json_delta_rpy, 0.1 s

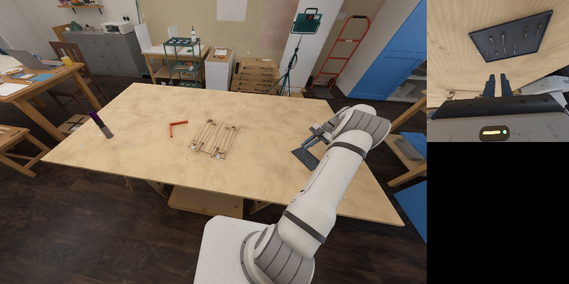R 592 -240 79, -30 55 -78, -90 -44 3, 12. Base. Head 10 48. Camera 1 164 675, 66 12 -74, 18 -98 0

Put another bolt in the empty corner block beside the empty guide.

{"arm": {"position": {"x": 0.0, "y": -1.3, "z": -7.5}, "rotation": {"roll": 0.3, "pitch": -0.4, "yaw": 0.6}}}
